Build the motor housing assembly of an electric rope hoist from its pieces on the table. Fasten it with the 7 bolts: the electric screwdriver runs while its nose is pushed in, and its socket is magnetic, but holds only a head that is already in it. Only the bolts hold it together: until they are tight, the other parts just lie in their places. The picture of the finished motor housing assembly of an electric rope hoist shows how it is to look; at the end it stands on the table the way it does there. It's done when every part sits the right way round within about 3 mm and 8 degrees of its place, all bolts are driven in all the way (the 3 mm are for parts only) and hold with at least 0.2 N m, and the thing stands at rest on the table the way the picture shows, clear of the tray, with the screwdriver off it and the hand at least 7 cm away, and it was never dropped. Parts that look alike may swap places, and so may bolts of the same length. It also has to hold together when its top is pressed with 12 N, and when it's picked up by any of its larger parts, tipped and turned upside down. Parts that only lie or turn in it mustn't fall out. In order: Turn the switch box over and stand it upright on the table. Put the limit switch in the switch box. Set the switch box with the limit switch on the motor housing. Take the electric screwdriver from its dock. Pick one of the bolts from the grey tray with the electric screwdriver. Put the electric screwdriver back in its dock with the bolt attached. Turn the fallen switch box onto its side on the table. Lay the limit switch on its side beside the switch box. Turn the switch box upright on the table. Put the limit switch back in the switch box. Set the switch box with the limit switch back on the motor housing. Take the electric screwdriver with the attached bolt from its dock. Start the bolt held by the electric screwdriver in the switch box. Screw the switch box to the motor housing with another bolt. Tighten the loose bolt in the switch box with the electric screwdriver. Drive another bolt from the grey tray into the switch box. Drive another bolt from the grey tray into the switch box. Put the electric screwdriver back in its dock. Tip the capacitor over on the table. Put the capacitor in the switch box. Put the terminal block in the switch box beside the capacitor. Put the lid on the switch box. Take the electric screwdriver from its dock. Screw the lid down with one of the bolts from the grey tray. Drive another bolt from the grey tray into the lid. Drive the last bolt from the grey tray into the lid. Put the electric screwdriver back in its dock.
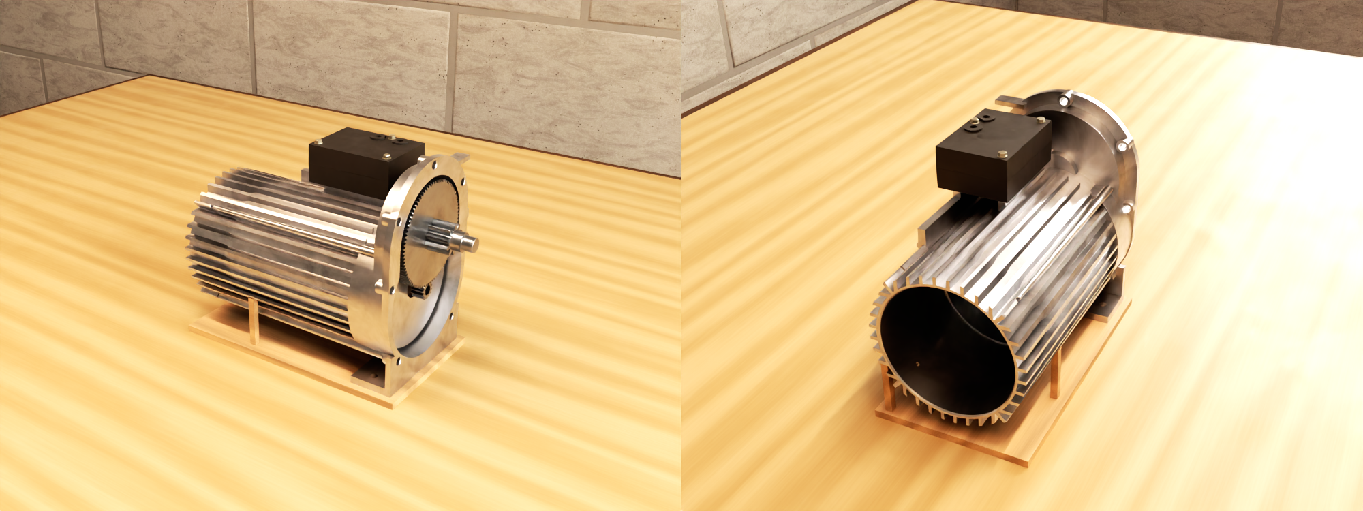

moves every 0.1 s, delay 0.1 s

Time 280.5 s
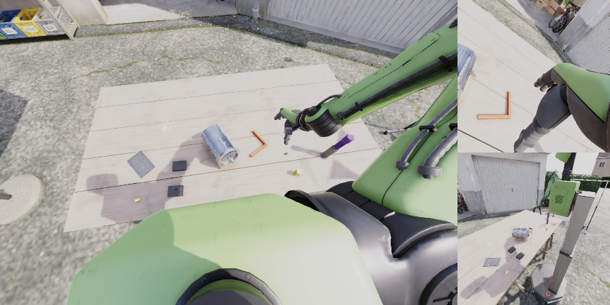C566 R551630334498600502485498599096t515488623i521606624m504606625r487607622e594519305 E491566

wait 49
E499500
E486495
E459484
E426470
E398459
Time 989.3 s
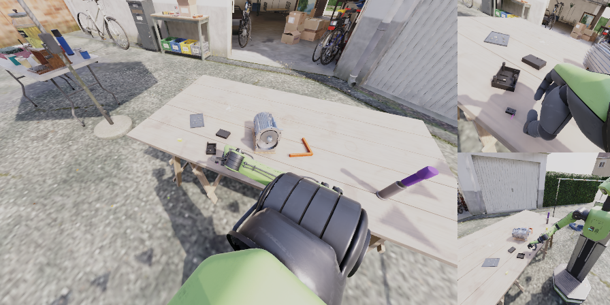C550 R489659373469593519519486597010t517529607i518565608m506543574r490540566e565617301 E452550

R486504504498500500500
R489506503499499500500
R492508502499499501500
R495508502
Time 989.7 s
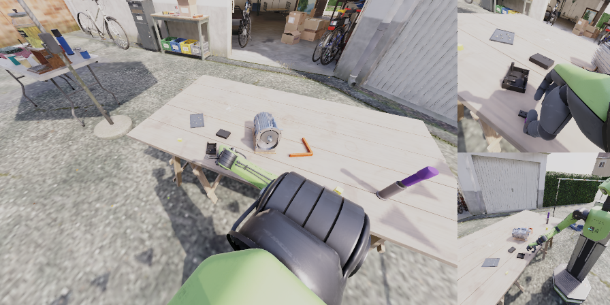C550 R484662375469594517518489598010t517529607i518565608m506543574r490540566e557623300 E452550

R497507501499500500500
R499503500
hold
hold
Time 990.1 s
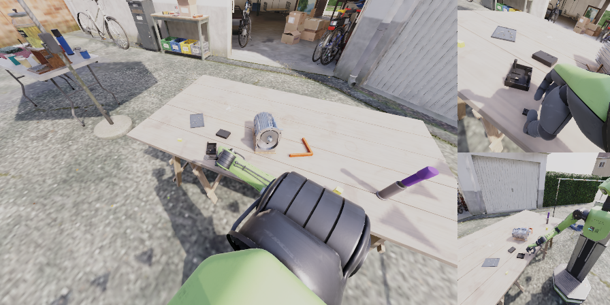C550 R483664375469594515518490598010t517529607i518565608m506543574r490540566e554624300 E452550

R500500500
hold
hold
hold
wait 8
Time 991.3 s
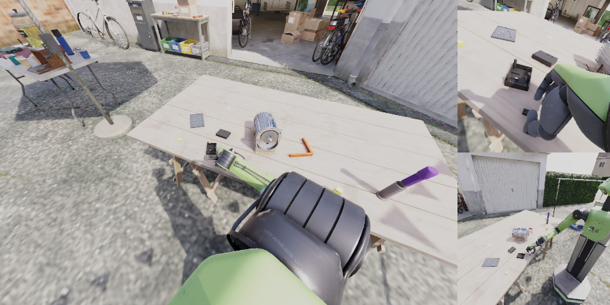C550 R483664375469594515518490598010t517529607i518565608m506543574r490540566e554624300 E452550

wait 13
R498504500
R496510501499499501500
R496512501
R497510501499500500500
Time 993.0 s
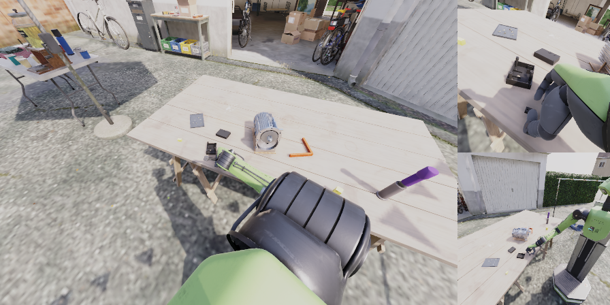C550 R482667375468594514518491598010t517529607i518565608m506543574r490540566e553625299 E452550

R497508501499500500500
R498506500
R498503500
R499501500500500500500
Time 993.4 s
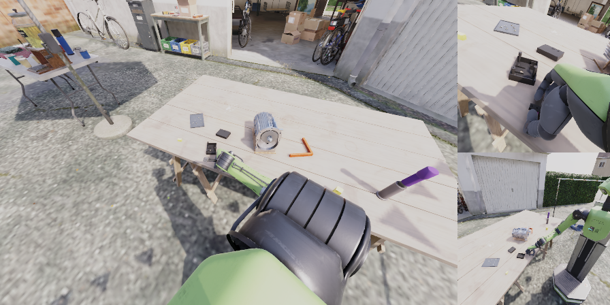C550 R481670375468594513517492598010t517529607i518565608m506543574r490540566e551626298 E452550

R500500500
hold
hold
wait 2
R499500501
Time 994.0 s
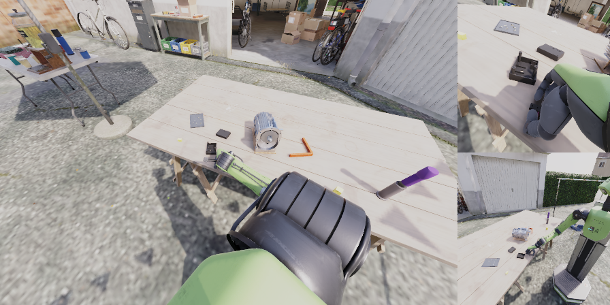C550 R481670375467594513517492598010t517529607i518565608m506543574r490540566e551626298 E452550

hold
hold
R500500500
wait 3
R500502500
R500504499
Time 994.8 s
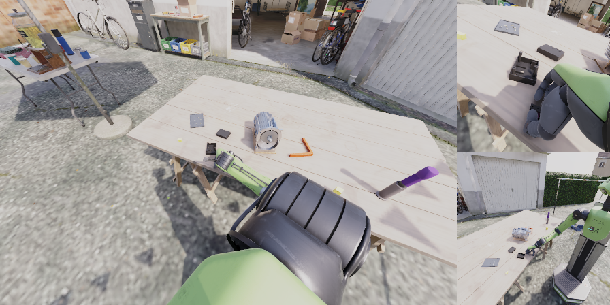C550 R480670376467594513517492598010t517529607i518565608m506543574r490540566e550626298 E452550

hold
R500501499500500500500
R500501500
Rt500498501
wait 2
Rt500497501
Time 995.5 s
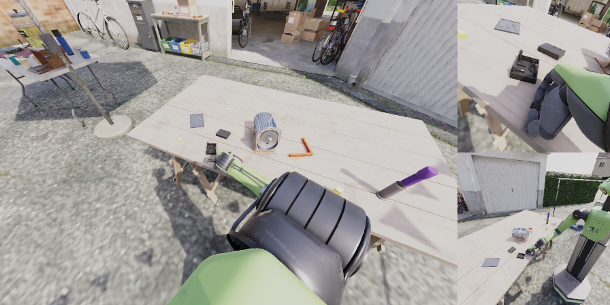C550 R480671375467594513517493598009t517530605i518565608m506543574r490540566e550627298 E452550

Rt500497502
R500499500
R500496500t500497502
hold
Rt500499500
Rt500501499
